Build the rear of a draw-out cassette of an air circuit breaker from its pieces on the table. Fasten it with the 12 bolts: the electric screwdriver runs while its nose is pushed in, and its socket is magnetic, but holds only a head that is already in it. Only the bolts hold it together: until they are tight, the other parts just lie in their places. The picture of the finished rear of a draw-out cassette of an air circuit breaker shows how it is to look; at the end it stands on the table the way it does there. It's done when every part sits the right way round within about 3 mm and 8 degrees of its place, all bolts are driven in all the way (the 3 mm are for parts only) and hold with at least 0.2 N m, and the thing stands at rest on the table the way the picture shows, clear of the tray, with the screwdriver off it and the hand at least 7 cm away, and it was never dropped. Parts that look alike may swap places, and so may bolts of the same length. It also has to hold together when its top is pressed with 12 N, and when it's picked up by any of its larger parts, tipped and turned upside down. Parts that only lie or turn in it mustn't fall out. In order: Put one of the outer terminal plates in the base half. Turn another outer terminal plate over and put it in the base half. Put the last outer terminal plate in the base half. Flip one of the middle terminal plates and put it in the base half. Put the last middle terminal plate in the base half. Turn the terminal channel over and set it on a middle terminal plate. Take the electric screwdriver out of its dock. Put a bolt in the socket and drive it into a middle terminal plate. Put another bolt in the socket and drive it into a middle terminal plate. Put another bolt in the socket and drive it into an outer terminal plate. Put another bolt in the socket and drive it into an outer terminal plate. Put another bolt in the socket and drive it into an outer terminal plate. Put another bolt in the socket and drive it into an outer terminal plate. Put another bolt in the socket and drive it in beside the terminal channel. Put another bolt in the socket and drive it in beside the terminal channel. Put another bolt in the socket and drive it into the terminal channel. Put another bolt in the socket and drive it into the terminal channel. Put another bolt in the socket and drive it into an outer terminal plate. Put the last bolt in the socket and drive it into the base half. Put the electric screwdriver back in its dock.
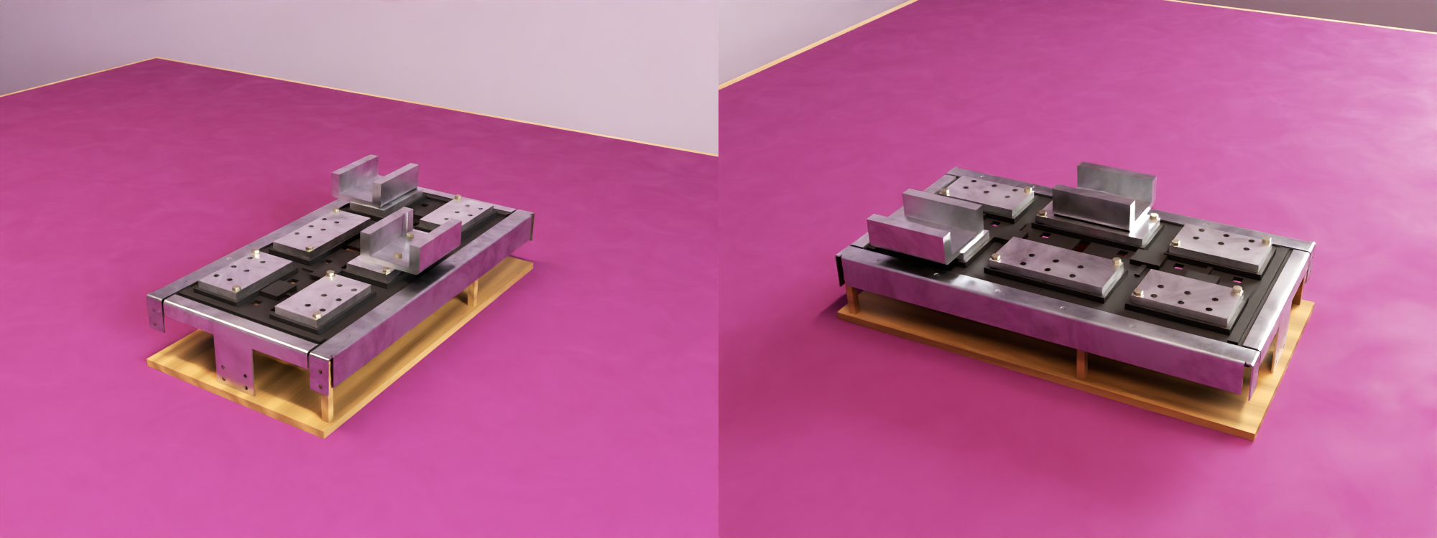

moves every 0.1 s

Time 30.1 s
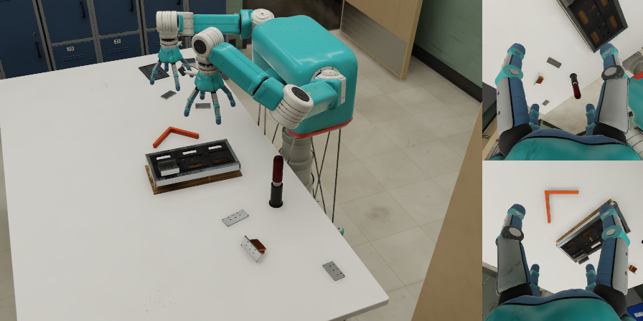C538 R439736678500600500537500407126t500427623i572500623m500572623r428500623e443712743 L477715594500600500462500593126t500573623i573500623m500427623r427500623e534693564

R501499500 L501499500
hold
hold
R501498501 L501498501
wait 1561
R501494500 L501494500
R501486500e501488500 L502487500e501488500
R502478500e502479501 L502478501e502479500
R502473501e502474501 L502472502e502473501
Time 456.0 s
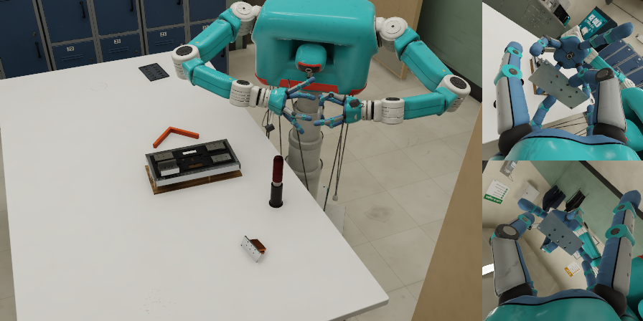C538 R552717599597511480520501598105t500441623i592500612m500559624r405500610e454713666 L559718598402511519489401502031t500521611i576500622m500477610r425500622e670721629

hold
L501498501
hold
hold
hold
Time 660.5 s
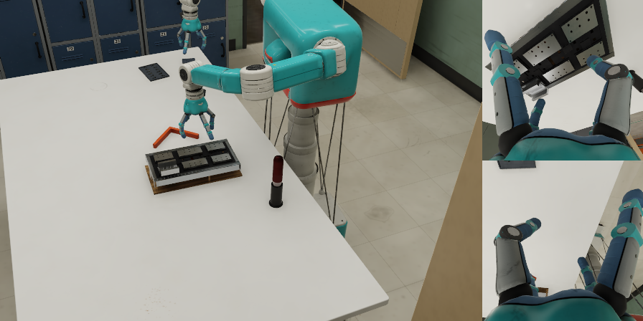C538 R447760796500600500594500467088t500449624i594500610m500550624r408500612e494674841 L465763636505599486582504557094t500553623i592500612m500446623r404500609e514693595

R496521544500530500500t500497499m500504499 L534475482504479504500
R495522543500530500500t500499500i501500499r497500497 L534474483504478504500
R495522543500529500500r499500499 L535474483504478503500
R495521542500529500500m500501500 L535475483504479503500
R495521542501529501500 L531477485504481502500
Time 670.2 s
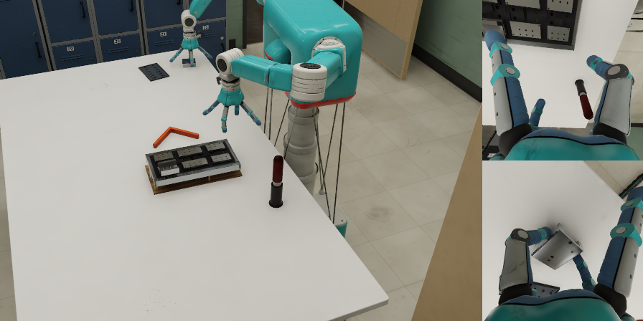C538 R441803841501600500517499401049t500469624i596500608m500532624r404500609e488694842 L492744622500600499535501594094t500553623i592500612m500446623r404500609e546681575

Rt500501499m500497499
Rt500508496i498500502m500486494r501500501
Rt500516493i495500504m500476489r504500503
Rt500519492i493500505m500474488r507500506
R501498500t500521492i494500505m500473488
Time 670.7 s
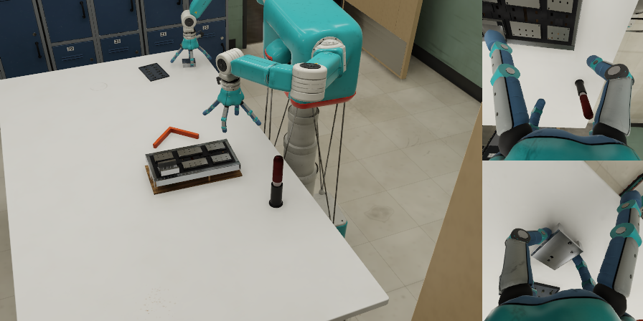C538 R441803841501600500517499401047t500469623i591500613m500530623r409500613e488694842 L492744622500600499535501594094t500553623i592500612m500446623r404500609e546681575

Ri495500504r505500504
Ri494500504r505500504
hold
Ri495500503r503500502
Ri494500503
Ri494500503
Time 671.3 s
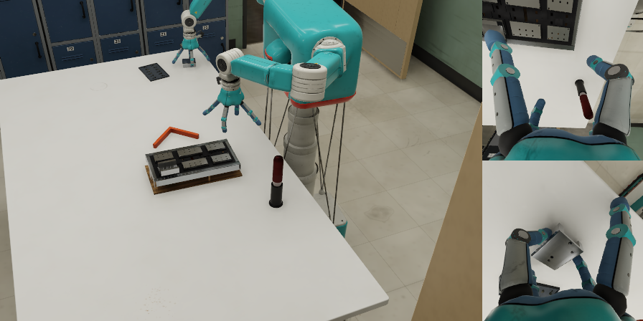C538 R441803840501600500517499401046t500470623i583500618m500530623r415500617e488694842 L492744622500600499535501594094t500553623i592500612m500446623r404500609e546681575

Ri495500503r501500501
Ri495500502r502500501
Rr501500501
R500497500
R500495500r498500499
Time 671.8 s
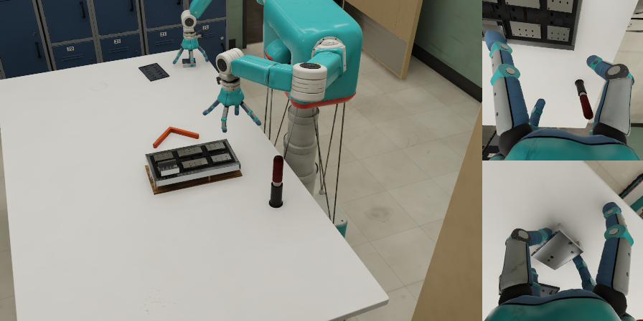C538 R441803840501600500517499401046t500470623i575500622m500530623r418500619e488694842 L492744622500600499535501594094t500553623i592500612m500446623r404500609e546681575

R501493500
R501492500
R501490501
R500489500
R500489500
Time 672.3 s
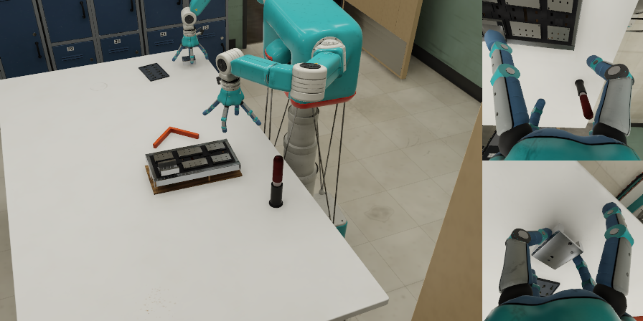C538 R441799841501600500517500401046t500470623i575500622m500530623r416500618e489692843 L492744622500600499535501594094t500553623i592500612m500446623r404500609e546681575

R500491500
R500493500
R501495500
R501496500
hold
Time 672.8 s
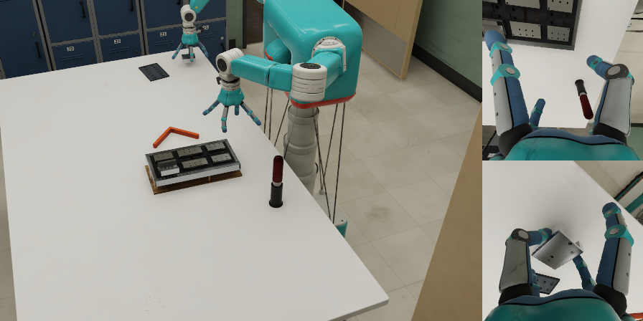C538 R441796840501600500517499401046t500470623i575500622m500530623r416500618e490690843 L492744622500600499535501594094t500553623i592500612m500446623r404500609e546681575

hold
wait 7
R501498499500499500500
R501496495499497500500
R500493489497494500500
R500488480494489500500
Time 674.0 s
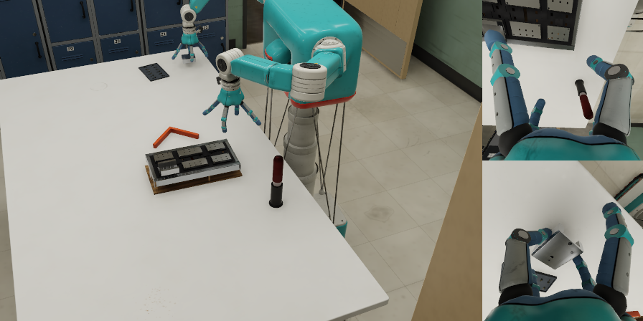C538 R441795838501600498522498402046t500470623i575500622m500530623r416500618e491690843 L492744622500600499535501594094t500553623i592500612m500446623r404500609e546681575

R500483472492483499500
R500478465490479499500
R500476460488476500500
R502476459487476501500
R502477459486476502500
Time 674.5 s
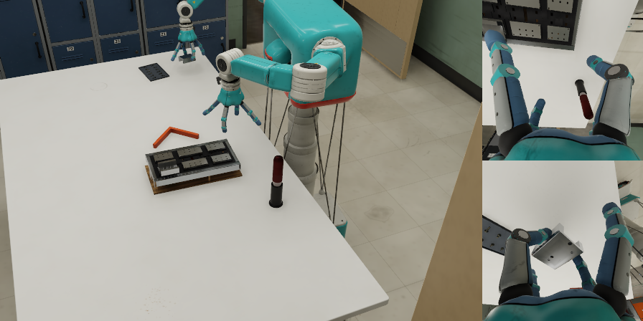C538 R441785818506598480557480420046t500470623i575500622m500530623r416500618e492687844 L492744622500600499535501594094t500553623i592500612m500446623r404500609e546681575

R502478460486476503500
R502479460486476504500e497496497
R502479459485476505500
R502478458485477506500
R502478458485478508500
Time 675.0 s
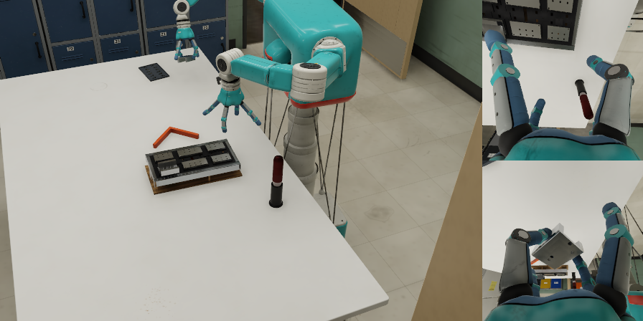C538 R441774795512590458587470461046t500470623i575500622m500530623r416500618e491686843 L492744622500600499535501594094t500553623i592500612m500446623r404500609e546681575

R501477458485478509500
R500478459484479509500
R500478459484479510500
R501478459484480511500
R502478458484481512500
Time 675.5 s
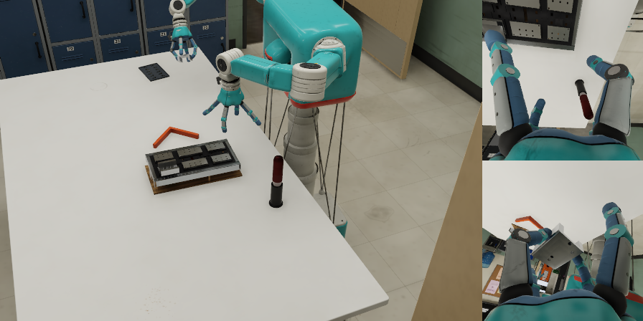C538 R441763772517578439598483506046t500470623i575500622m500530623r416500618e487688840 L492744622500600499535501594094t500553623i592500612m500446623r404500609e546681575

R503478459484482513500e490503492
R502477459483482514500 L500498500501499500500
R501476457483483515500 L499497501
R501476456483484515500 L497496503503499501500t500499500m500501500
R501476458482485516500 L493493507508497502500t500495500i503500497m500507500r501500501
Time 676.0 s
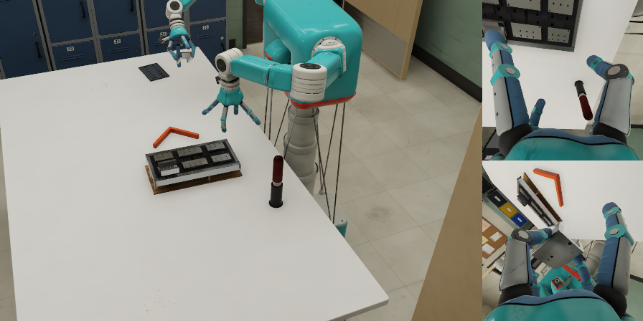C538 R442751748521561424591517539046t500470623i575500622m500530623r416500618e480692835 L491743623499600502533498594094t500553623i592500612m500446623r404500609e546681575

R501477460482486517500 L489491510513494503500t500490500i501500499m500515500r504500503
R502477460482487517500 L485488515519492504500t500483498i499500501m500525497r505500504
R502477459482488517500 L481486520524491505500t500484498i496500503m500522497r505500504
R501477458482489518500 L478484522527490505500t500506500i504500497m500491500r497500497e504507497
R500477457482490519500 L477483523529490504500t500507501i504500497m500488501
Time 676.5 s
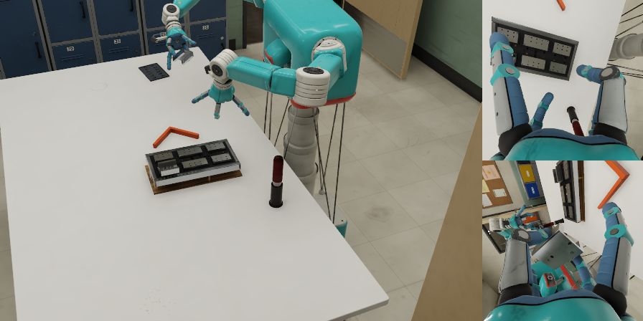C538 R442738725524541412567558546046t500470623i575500622m500530623r416500618e473700827 L482737632490592538520465591056t500537622i589500614m500468622r408500612e548684573

R500479458482492519500e485518478 L476483524529490502500t500511501i505500496m500484501
R500479458481493520500 L476483525529491501500t500501500i504500496m500496500
R501479458481493520500 L476483525529492501500t500501500m500497500
R501479458482494520500 L476483525530493501500t500499500m500502500
R502478458482496521500 L476484525530493499500t500499500i503500497m500501500
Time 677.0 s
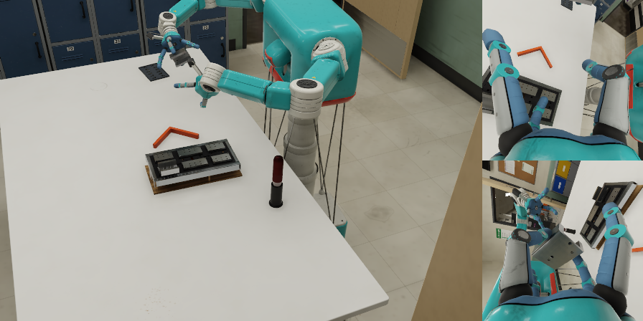C538 R441727701526519405533590528046t500470623i575500622m500530623r416500618e465712814 L468728647479559578508421561078t500546623i593500612m500454623r404500608e544695573

R503479460482497520500 L476484525530494498500e484531505
R502481465484498518500e494521470 L477484525530496498500t500493499i503500498m500509499r500500501
R501484471486499514500 L478485525529497498500t500488498i500500499m500518497r502500502
R501487480490499510500 L481486524525497499500t500480496i497500502m500527493r505500504
R501495488494500506500 L484491524519498499500t500503501i503500497m500496501r499500500
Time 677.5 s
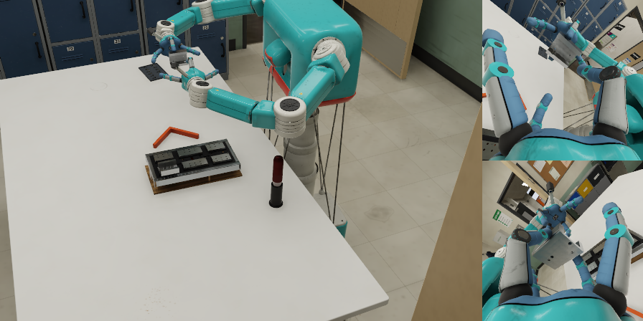C538 R442719683527502404503600503046t500470622i575500622m500530623r416500618e462723799 L455719661473512596501401513050t500533621i592500612m500470620r406500610e534713578

R500495495 L487492524512499499500
L491495522507500499500
L495497519m500492501
L497498516t500501500
L498499512
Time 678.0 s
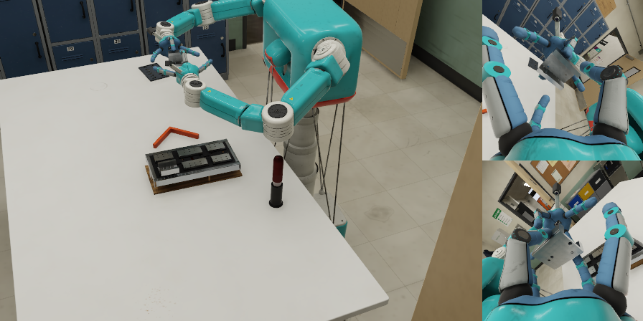C538 R441718682526500404500600500046t500470622i575500622m500530623r416500618e462724797 L450717672473501596499400500070t500542623i596500608m500459623r404500608e527719584

L499499507
L501499503
hold
hold
L501499500
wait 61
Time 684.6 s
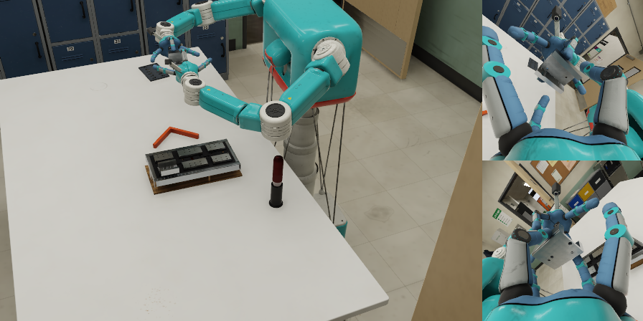C538 R441718682526500404500600500046t500470622i575500622m500530623r416500618e462724797 L449717673473501596499400501070t500542623i596500608m500458623r404500608e526720585

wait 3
Lt500499500m500501500
L500498501
L499498502500501500500t500498500m500503500
L499499504500502500500t500493499i498500502m500510499r502500502
L499499505500502500500t500487497i496500503m500519496r505500504
L499499506500502500500t500499500i501500500m500501500r499500500
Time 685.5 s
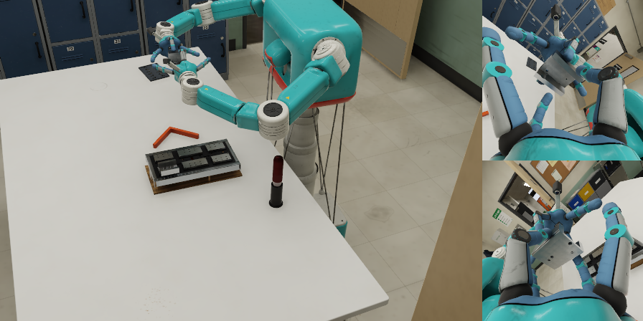C538 R441718682526500404500600500046t500470622i575500622m500530623r416500618e462724797 L448717675475501597499400500049t500533622i594500610m500470621r406500611e524720587

L499499507500502500500m500494501
L499499508
L499498507
L499498505m500498500
L500498505
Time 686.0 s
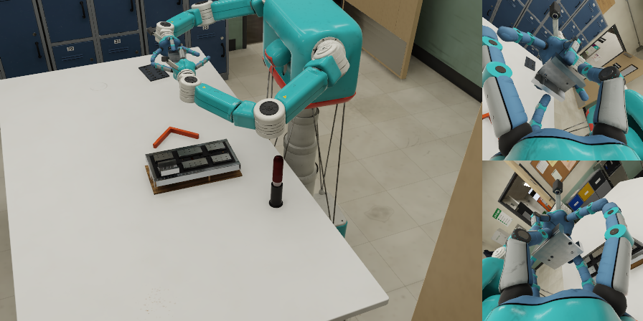C538 R441718682526500404500600500046t500470622i575500622m500530623r416500618e462724797 L447717678477501597499400500063t500538623i597500608m500461623r404500608e522720589

L500498504
L501498503
hold
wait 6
Lt500492500m500508500
Lt500488500m500512500
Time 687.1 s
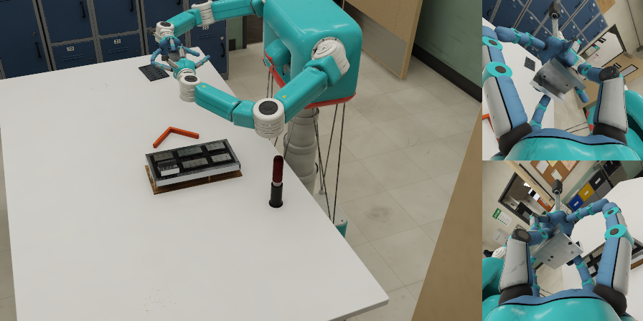C538 R441718682526500404500600500046t500470622i575500622m500530623r416500618e462724797 L447717679477501597499400500061t500537623i597500608m500462623r404500608e521720589

Lt500488500m500512500
Lt500497500m500503500
Lt500493497i497500502m500511496r502500502
Lt500486494i495500504m500522491r505500504
Lt500481491i495500504m500528487
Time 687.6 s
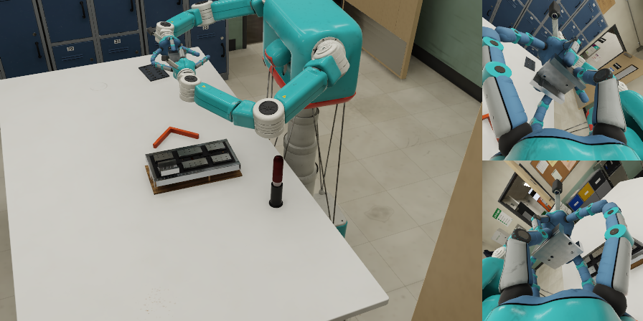C538 R441718682526500404500600500046t500470622i575500622m500530623r416500618e462724797 L447717679477501597499400500048t500530623i594500610m500469623r405500610e521720589

Li495500504r505500504
Lt500480491i495500504m500528487r505500504
Lt500480492i495500504r505500504
Li494500504r506500504
Li494500504r506500504
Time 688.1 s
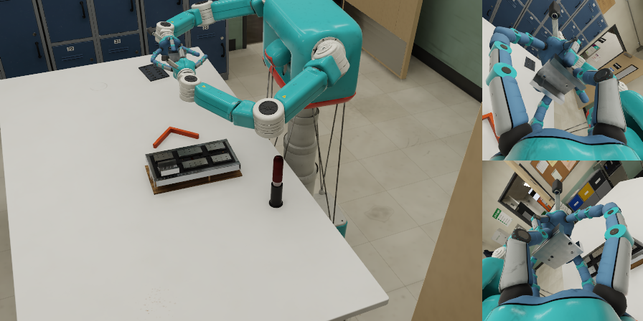C538 R441718682526500404500600500046t500470622i575500622m500530623r416500618e462724797 L447717679477501597499400500046t500529623i587500616m500469623r413500616e521720590

Li494500504r506500504
L501499500i494500503r506500503
Li494500503r505500503
Lr504500502
Rt500510497m500485496 Li496500502r504500502
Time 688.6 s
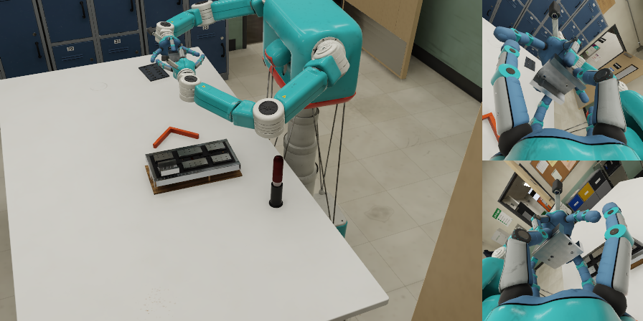C538 R441718682526500404500600500046t500470622i575500622m500530623r416500618e462724797 L447717679477501597499400500046t500529623i578500620m500469623r421500621e521720590

Rt500499500m500499500 Lr502500501
Rt500498500m500501500 Lr502500501
Rt500497500m500502500 Lr502500501
Rt500497500m500503500
Rt500497500i501500499m500503500r499500499 Lr501500500
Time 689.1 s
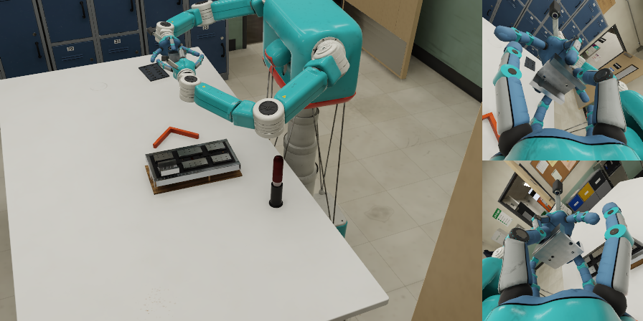C538 R441718682526500404500600500054t500467623i575500622m500534623r416500618e462724797 L447718679477501597499400501046t500529623i576500622m500469623r424500622e521720589

Rm500503499
Ri505500498r497500498 Li499500500
Rt500499500i509500495m500501500r493500495
Rt500499500i514500492r491500494
Rt500499500r495500496
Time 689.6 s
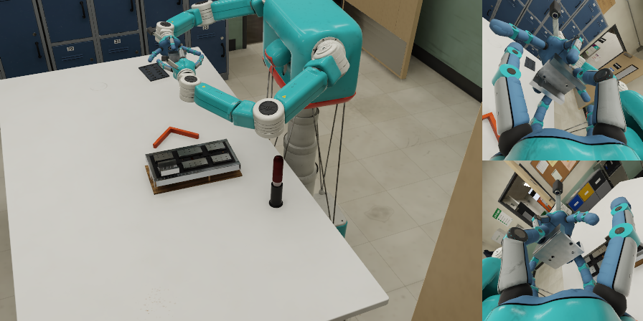C538 R441718682526500404500600500059t500465623i586500616m500537623r409500613e462724797 L447718679477501597499400500046t500529623i575500622m500469623r424500622e521720589

Ri512500492r496500497
Rt500499500r495500496
Ri505500496
hold
hold
Ri501500499
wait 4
R501498501500500501500
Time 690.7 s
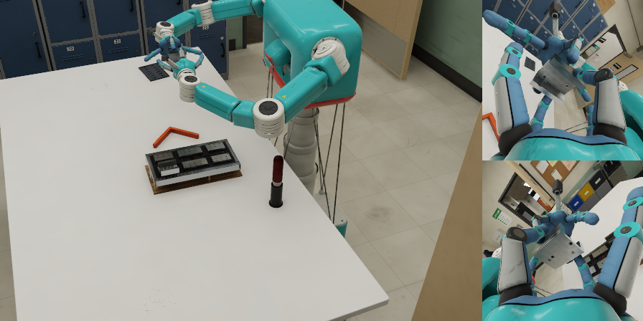C538 R441718682526500404500600500060t500464623i596500608m500537623r404500609e462724797 L447717679477501597499400500046t500529623i575500622m500469623r424500622e521720589

R500499503
R499499507
R498499511
R496499518
R494499525
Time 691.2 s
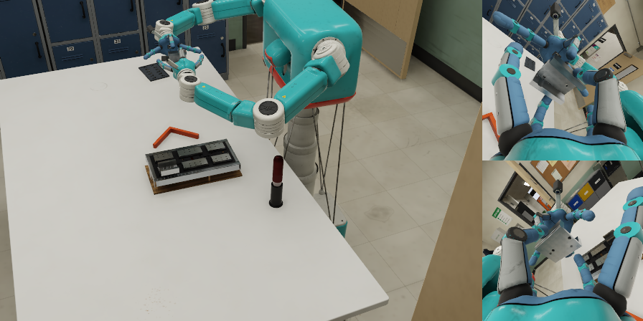C538 R440718687526500404500600500060t500464623i596500608m500537623r404500609e463724801 L447717679477501597499400500046t500529623i575500622m500469623r424500622e521720589

R493498529
R492499530
R493499525
R496498517e503496511
R499497509
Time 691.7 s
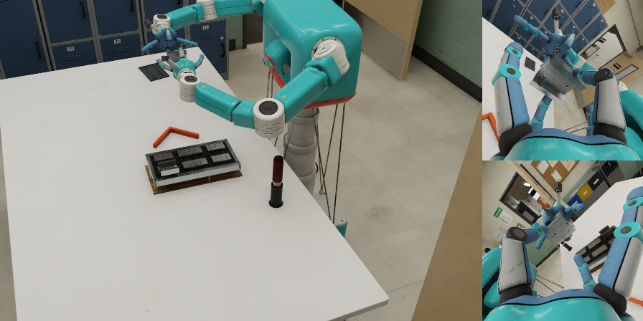C538 R436718700526500404500600500060t500464623i596500608m500537623r404500609e466723810 L447718679477501597499400500046t500529623i575500622m500469623r424500622e521720590

hold
hold
hold
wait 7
R502500503502500500500 L502501499497500499500
R503502507505500501500 L502505496494500498500
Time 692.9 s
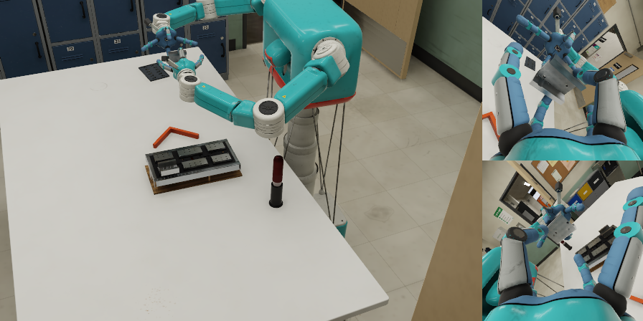C538 R436718701526501404500600501060t500464623i596500608m500537623r404500609e466722811 L447718679477503597498400502046t500529623i575500622m500469623r424500622e521719589

R505504515511500503500 L503511492488500497500m500529487
R508506522517500505500 L505519487482500495500
R510509529522500507500 L506525483476500493500
R512512534526499508500 L506529481472499491500
R512514537529499508500 L506531479470499491500
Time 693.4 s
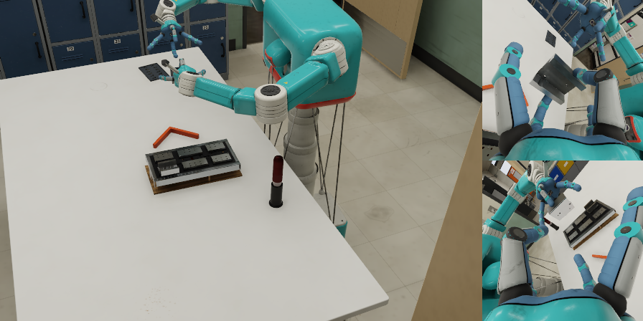C538 R440724714525536410490593534060t500464623i596500608m500537623r404500609e469706822 L449731671479539589488408538046t500529623i575500622m500469623r424500622e522703586

R512514537529500508500 L506534478469499491500
R513514536529500509500 L505534477469499491500
R513515536529500509500 L505532478469499491500e487464518
R512515536529500508500 L506532479469499492500
R512514535529500508500 L507533479469499492500
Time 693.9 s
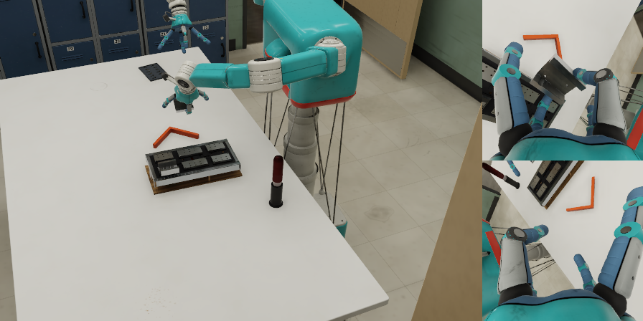C538 R446734735515580442479560577060t500464623i596500608m500537623r404500609e475687828 L452751658488585552474447581046t500529623i575500622m500469623r424500622e517684593

R513514535529499508500 L508534479470498492500
R513514535529499508500 L506532481471498493500
R512513532527500508500 L505529484475499494500
R510510527523500507500 L505526488481499495500
R508506519517500505500 L503521492488499497500
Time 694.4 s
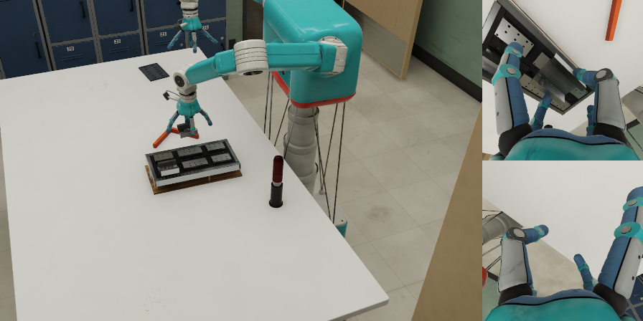C538 R452743754503599489473511596060t500464623i596500608m500537623r404500609e476681827 L455770648499600506468494595046t500529623i575500622m500469623r424500622e507679608

R506504511511500503500e498494494 L502514496494500499500
R504501506506500502500 L501506499e497500507
R502499502 L501501501499500500500
L501497501
hold
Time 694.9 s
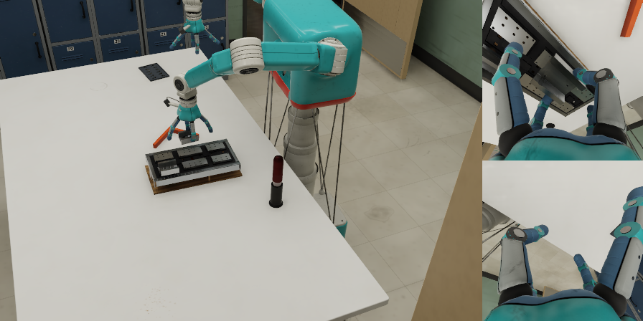C538 R454744758499600500473500596060t500464623i596500608m500537623r404500609e475679826 L455774646500600500468500595046t500529623i575500622m500469623r424500622e505680612

hold
hold
L501498501
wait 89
L501498500t500482493m500527488
L501500500m500526489
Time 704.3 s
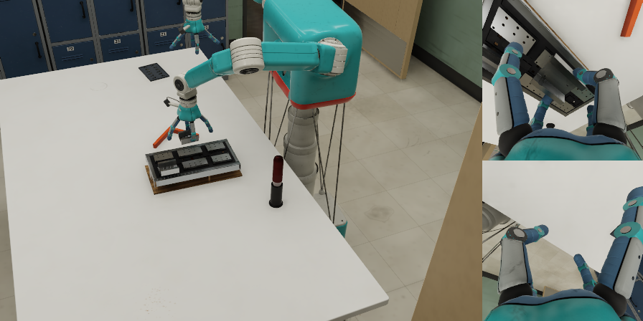C538 R454744757500600500473500596060t500464623i596500608m500537623r404500609e475679826 L455774646500600500468500595046t500529623i575500622m500469623r424500622e505680612

L500502500t500483494m500525490
L500505500t500484494m500524490
L500508500
L501510500m500523491
L501510500
